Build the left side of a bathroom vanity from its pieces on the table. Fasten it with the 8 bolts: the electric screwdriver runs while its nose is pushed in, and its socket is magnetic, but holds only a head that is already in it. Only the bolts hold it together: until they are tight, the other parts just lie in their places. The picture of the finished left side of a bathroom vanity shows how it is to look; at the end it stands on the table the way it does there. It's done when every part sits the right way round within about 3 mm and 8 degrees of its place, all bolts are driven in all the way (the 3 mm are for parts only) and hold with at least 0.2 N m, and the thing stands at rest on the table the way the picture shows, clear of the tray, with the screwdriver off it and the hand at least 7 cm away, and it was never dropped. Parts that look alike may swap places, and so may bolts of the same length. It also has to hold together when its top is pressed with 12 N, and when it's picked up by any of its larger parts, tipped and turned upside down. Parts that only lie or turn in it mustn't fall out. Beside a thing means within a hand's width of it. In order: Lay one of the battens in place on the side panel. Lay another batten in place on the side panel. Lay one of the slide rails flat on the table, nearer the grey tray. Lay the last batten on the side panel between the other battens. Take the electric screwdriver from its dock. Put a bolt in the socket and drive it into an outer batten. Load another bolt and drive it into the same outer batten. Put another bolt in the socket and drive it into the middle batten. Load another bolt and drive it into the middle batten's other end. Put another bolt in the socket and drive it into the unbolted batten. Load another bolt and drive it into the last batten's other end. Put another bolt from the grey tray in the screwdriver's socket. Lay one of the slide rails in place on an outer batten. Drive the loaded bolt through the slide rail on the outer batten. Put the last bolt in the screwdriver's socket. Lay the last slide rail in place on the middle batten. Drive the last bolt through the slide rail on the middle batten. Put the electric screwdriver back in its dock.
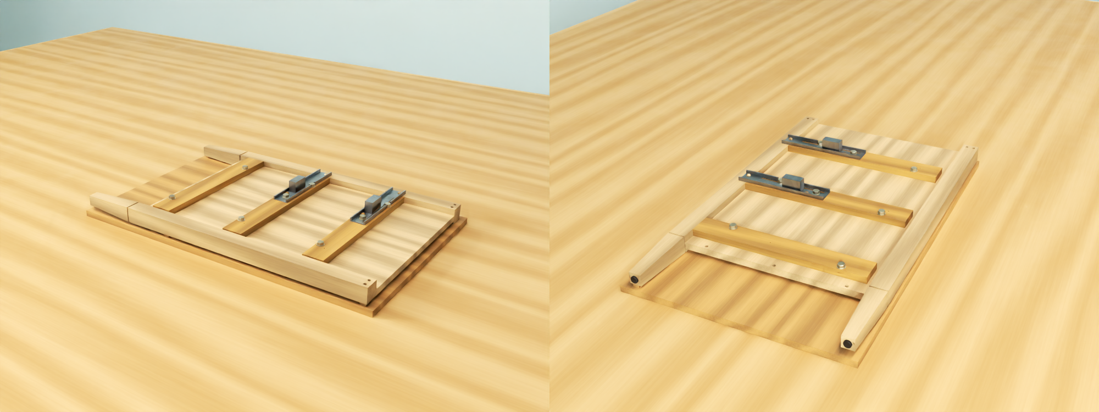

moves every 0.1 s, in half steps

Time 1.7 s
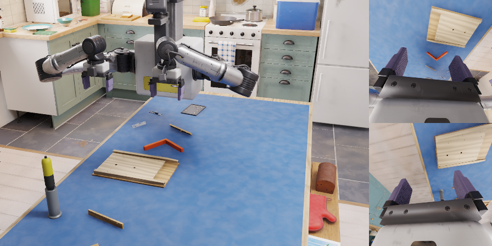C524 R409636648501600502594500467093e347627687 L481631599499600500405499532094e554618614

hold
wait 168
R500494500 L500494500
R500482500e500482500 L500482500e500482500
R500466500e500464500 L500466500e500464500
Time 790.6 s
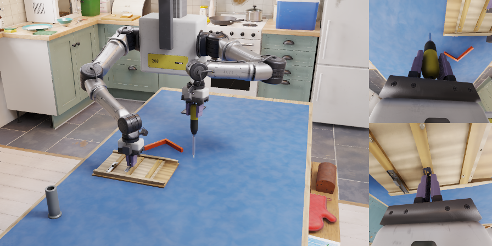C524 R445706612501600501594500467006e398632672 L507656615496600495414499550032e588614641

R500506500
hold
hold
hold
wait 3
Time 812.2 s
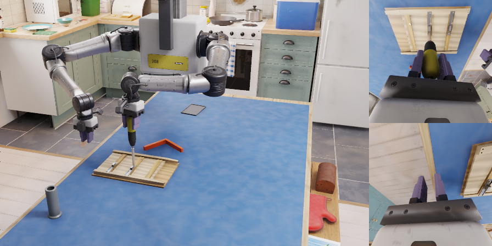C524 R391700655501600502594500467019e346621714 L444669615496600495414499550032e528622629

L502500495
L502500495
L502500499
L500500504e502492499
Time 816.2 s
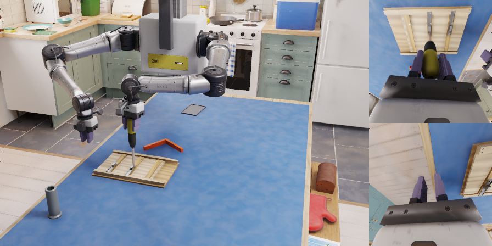C524 R390700655501600502594500467019e346621714 L444671615496600496414499550032e528622629

hold
hold
L502508499
hold
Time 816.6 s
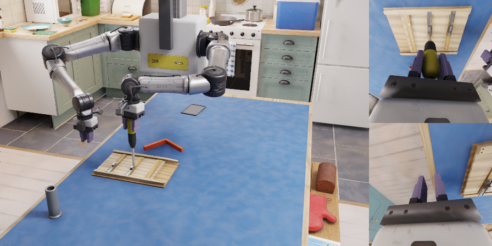C524 R390700655501600502594500467019e346621714 L444671615496600496414499550032e528623629

L500508500
hold
L500508500
hold
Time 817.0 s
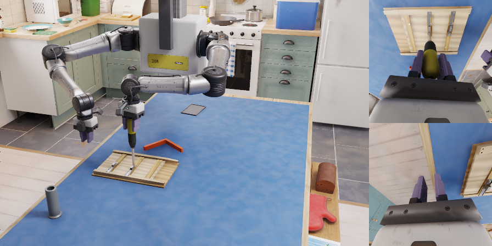C524 R390700655501600502594500467019e346621714 L444671615496600496414499550032e528623629

hold
L500510500
hold
hold
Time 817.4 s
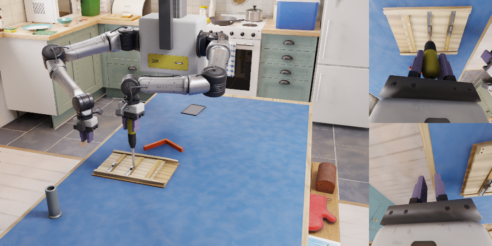C524 R390700655501600502594500467019e346621714 L444671615496600496414499550032e528623629

hold
hold
hold
hold
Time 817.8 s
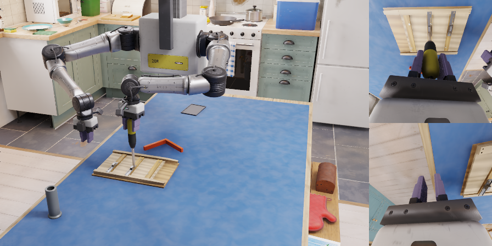C524 R390700655501600502594500467019e346621714 L444671615496600496414499550032e528623629

hold
hold
hold
hold
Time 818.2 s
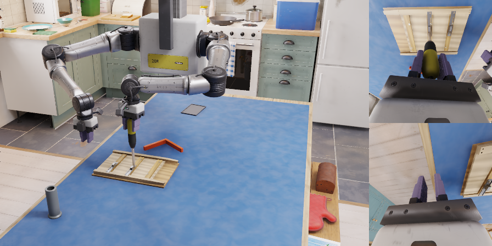C524 R390700655501600502594500467019e346621714 L444671615496600496414499550032e528623629

hold
hold
hold
hold
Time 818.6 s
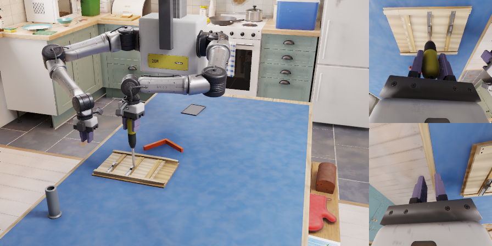C524 R390700655501600502594500467019e346621714 L444671615496600496414499550032e528623629

hold
hold
hold
hold
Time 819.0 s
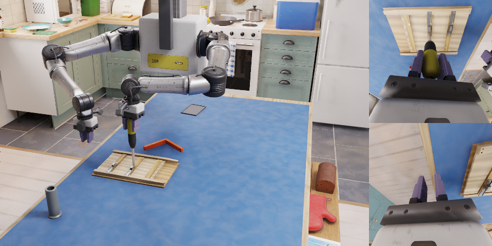C524 R390700655501600502594500467019e346621714 L444671615496600496414499550032e528623629

hold
hold
hold
hold
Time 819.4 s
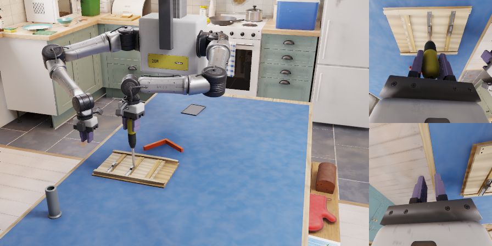C524 R390700655501600502594500467019e346621714 L444671615496600496414499550032e528623629

hold
hold
hold
hold
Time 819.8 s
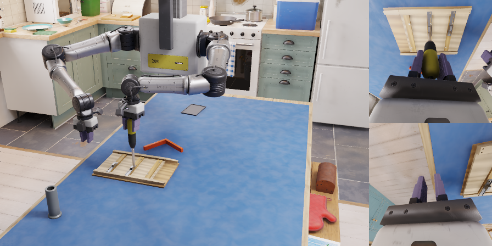C524 R390700655501600502594500467019e346621714 L444671615496600496414499550032e528623629

hold
hold
hold
hold
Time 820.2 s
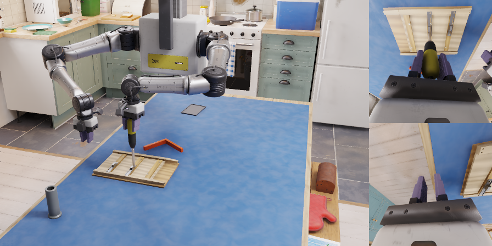C524 R390700655501600502594499467019e346621714 L444671615496600496414499550032e528623629

hold
hold
hold
hold
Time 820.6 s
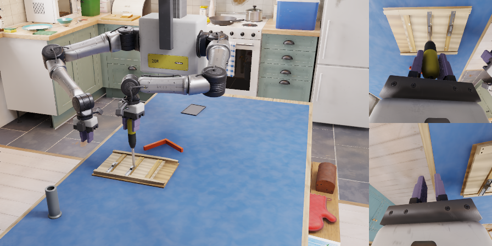C524 R390700655501600502594500467019e346621714 L444671615496600496414499550032e528623629

hold
hold
hold
hold
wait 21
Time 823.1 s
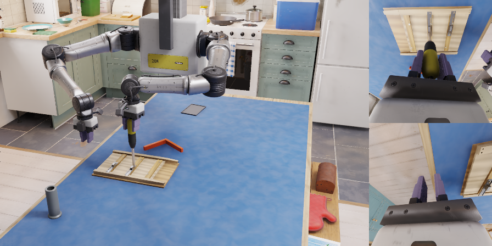C524 R390700655501600502594499467019e346621714 L444671615496600496414499550032e528623629

L505508502497500503500
L518504506496500511500
L532504508494500518500
L545506509494500527500
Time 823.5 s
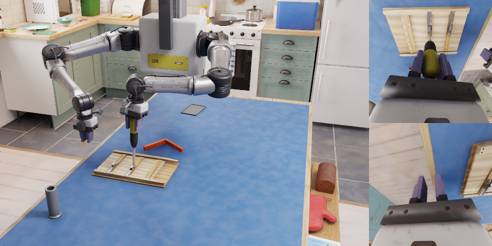C524 R390700655501600502594499467019e346621714 L447671616488599493414493551032e535624628

L553508512492500532500
L556512513493500534500
L551516513494500531500
L541516510494500527500
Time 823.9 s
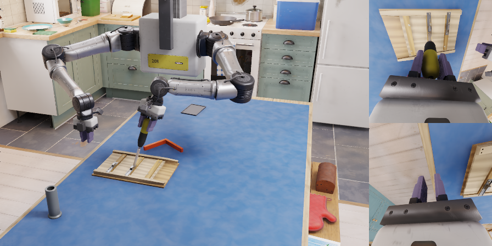C524 R391700655501600502594499467019e346621714 L457672618463592487418474552032e558631632

L529512507495500519500
L515502504
L507492501
L510478502e507480497
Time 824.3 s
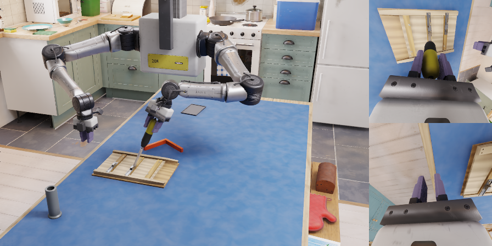C524 R390700655501600502594500467019e346621714 L461672619455588486421468552032e566633634

L503464503501500497500
L475450502502500490500
L442440501502500484500
L421438499503500481500
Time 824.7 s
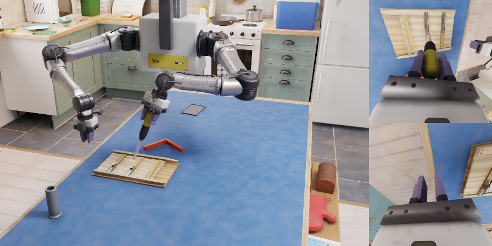C524 R391700655501600502594500467019e346621714 L456663620462592487419474552032e558626631

L417440499505500481500
L413442500504500479500
L411442501504500479500e377442496
L411444501504500479500
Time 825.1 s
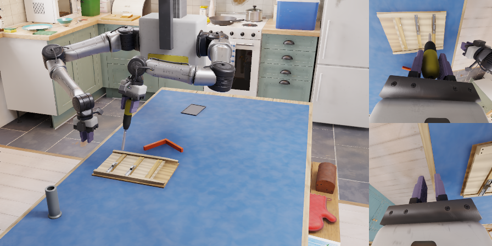C524 R391700655501600502594500467019e346621714 L438651620478597491415485551032e531615628

L417448499504500479500
L425456497503498481500
L436462499503498486500
L456474499502500490500
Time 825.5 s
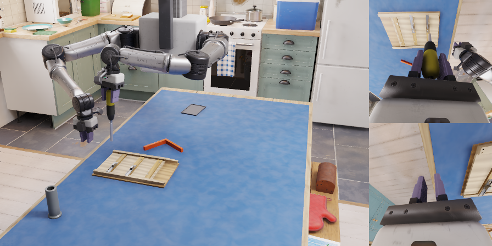C524 R390700655501600502594500467019e346621714 L423642620491599494414495550032e507606633

L473484498499500494500
hold
hold
L500498500
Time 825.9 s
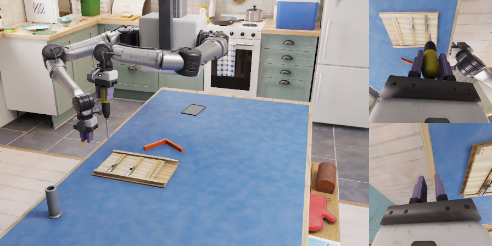C524 R390700655501600502594500467019e346621714 L419640620495600494413499550032e502604635

hold
hold
hold
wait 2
B502500500
